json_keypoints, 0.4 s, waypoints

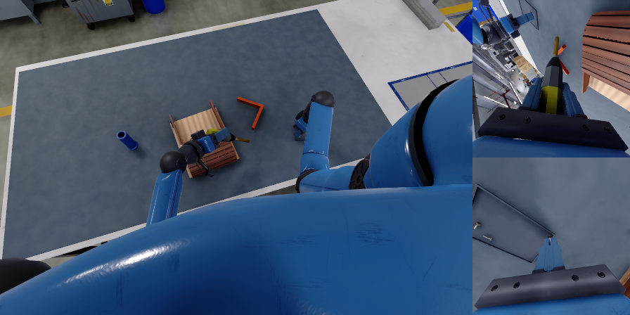R 437 -401 37, 1 12 -99, -41 90 11, 2. L 450 -66 193, 50 -73 -47, 34 67 -66, 38. Base. Camera 85 -16 880, 35 -10 -93, -28 -96 0
{"right": {"points": [436.3, -415.6, 155.7, 441.8, -410.9, 35.4, 432.8, -391.4, 37.7]}, "left": {"points": [389.9, 21.1, 249.7, 460.2, -46.6, 174.2, 440.4, -85.2, 212.4]}, "base": [0.0, 0.0, 0.000]}

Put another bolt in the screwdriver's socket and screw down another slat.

{"right": {"points": [442.6, -374.4, 160.2, 443.4, -350.4, 42.2, 447.4, -331.6, 47.8]}, "left": {"points": [389.7, 21.4, 250.3, 458.3, -49.8, 178.2, 441.9, -81.7, 210.0]}, "base": [0.0, 0.1, 0.000]}
